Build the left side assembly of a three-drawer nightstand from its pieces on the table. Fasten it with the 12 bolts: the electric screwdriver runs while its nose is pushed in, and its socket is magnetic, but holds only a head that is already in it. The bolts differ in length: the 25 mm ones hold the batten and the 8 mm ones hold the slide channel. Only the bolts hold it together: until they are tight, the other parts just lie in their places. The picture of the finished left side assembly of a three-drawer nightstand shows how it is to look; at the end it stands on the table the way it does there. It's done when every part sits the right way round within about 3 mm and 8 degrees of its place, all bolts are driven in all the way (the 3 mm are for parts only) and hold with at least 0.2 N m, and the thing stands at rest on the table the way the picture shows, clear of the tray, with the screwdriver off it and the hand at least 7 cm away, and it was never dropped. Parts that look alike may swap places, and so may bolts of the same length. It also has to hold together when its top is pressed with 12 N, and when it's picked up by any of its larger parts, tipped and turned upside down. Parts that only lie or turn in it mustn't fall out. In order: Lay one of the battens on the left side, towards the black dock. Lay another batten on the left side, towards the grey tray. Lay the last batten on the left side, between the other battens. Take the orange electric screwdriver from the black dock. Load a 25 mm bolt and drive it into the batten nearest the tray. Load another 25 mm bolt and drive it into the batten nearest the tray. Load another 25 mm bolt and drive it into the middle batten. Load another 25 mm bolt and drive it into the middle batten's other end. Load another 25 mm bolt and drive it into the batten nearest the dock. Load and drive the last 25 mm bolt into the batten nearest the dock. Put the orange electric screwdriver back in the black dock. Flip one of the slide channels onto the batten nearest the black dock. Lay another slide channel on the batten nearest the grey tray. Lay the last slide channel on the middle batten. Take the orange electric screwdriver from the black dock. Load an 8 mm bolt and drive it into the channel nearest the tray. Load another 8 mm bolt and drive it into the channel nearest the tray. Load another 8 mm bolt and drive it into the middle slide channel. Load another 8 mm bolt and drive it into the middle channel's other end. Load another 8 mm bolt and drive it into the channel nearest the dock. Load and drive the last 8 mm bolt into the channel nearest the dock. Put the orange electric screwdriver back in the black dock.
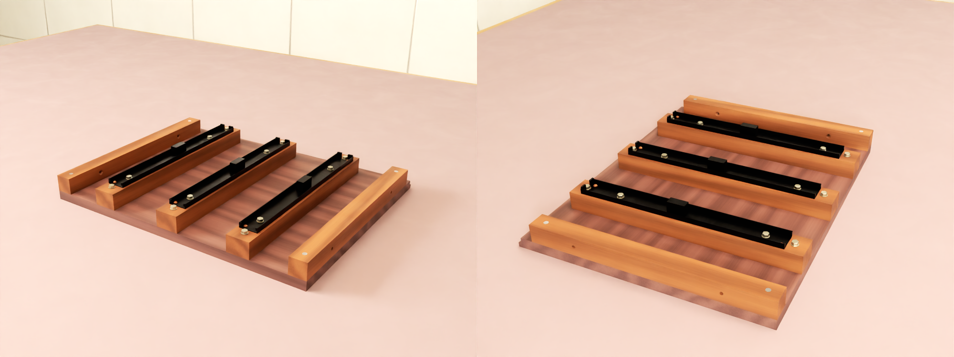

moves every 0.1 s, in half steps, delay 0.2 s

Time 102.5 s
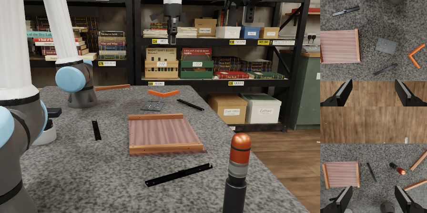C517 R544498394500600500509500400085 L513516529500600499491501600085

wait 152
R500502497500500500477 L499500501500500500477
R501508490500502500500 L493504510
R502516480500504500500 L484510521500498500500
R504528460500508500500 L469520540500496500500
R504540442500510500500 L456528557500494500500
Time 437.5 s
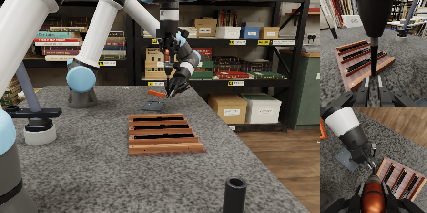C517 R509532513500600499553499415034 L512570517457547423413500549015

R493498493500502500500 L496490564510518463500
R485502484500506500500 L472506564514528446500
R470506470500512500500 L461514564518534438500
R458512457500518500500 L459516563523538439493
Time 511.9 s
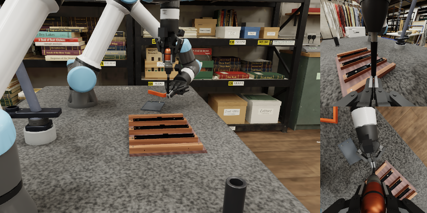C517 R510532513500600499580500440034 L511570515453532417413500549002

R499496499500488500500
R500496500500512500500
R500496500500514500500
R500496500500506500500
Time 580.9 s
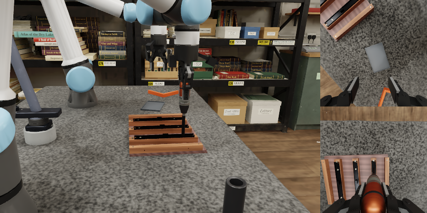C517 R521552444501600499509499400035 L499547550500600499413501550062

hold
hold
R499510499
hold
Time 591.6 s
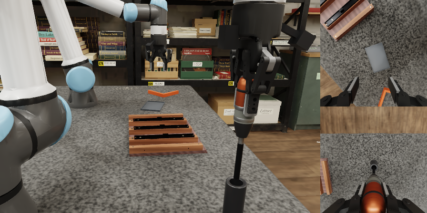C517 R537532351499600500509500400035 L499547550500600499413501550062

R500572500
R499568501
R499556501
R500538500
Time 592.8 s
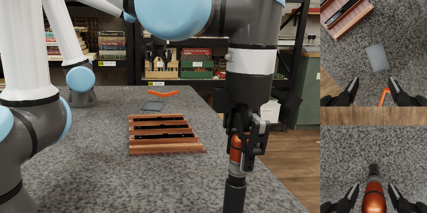C517 R537557351499600499509499400062 L499547550500600499413501550062

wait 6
R500496500500500500508
R500486500
R500470500
R500452500
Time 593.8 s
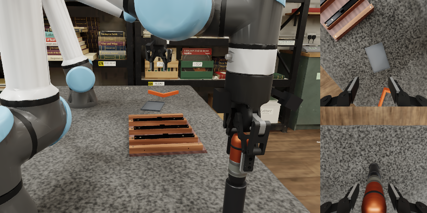C517 R537557351499600499509499400067 L499547550500600499413501550062

R500438500
R501426499
R500428500
R500440500
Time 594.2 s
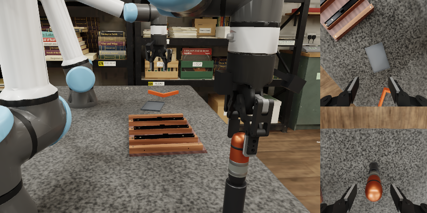C517 R537547351500600499509499400071 L499547550500600499413501550062

R500458500
R500474500
R500486500
R500494500
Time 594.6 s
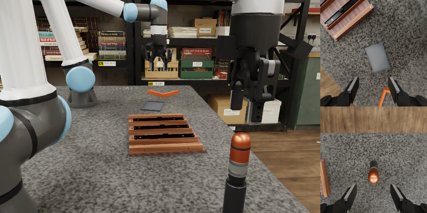C517 R537534351500600499509499400071 L499547550500600499413501550062

hold
hold
hold
hold
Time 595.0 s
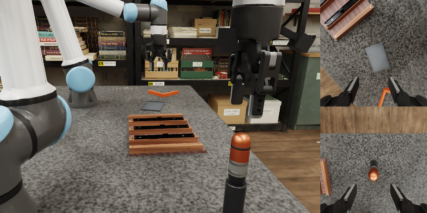C517 R537532351499600499509499400071 L499547550500600499413501550062

hold
hold
hold
hold
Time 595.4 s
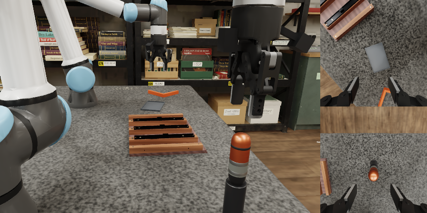C517 R537532351499600499509499400071 L499547550500600499413501550062

hold
hold
hold
hold
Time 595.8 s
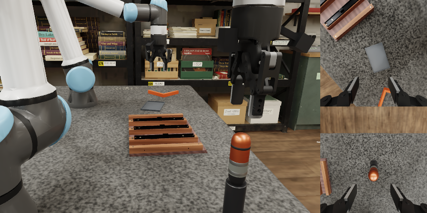C517 R537532351499600499509499400071 L499547550500600499413501550062

done
